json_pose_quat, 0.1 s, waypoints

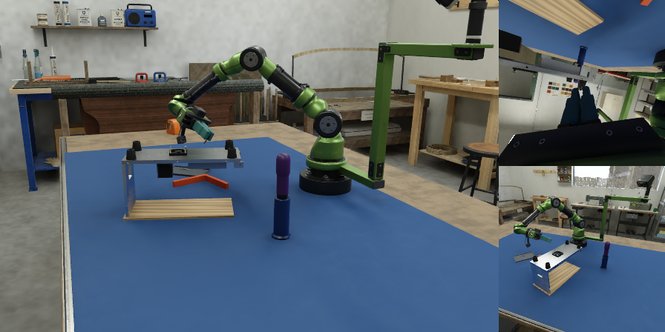R 371 -94 185, -18 94 -29, -87 -29 -40, 6. Camera 768 1223 473, -36 -89 -27, -93 38 1
{"arm": {"position": [0.371, -0.094, 0.185], "rotation": [0.469, -0.712, 0.370, 0.369], "gripper": 0.006}}

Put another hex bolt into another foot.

{"arm": {"position": [0.369, -0.080, 0.195], "rotation": [0.488, -0.679, 0.383, 0.393]}}
